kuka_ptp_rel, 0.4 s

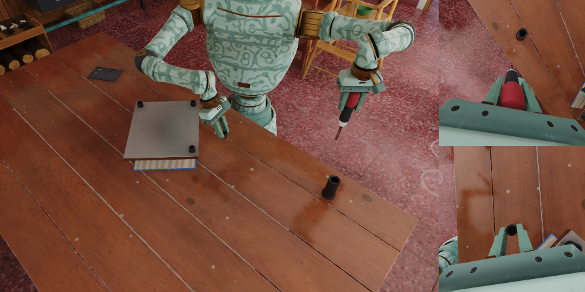R joints 85 23 -76 98 -132 91 -26, 519 3 126, 11 37 -92, 95 -31 -1, 22. L joints 131 68 -100 99 -125 133 -3, 473 400 304, 0 0 -100, 25 -97 0, 37. Torso joints 245. Base. Camera 1325 224 972, -64 -19 -74, -27 96 -1

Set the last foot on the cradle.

R: PTP_REL {A1 1.90, A2 11.56, A3 2.68, A4 2.91, A5 1.88, A6 1.69, A7 0.94}
R: GRIP(19.8)
L: GRIP(0.0)
